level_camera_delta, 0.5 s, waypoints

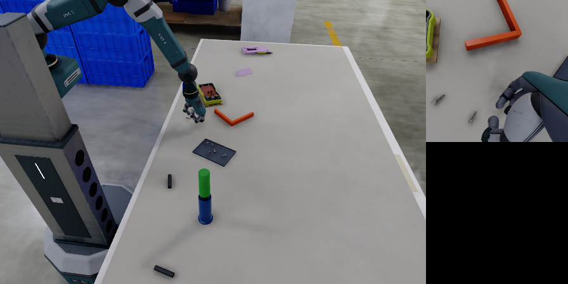R -102 763 1032, -47 84 28, 76 55 -36, 8, tips 18 31 106, 18 64 108, 7 44 74. Base. Camera 1551, 0 66 75, 100 0 0

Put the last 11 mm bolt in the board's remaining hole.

R505502489491442467501t500500500i500500500m500500499 B500500500
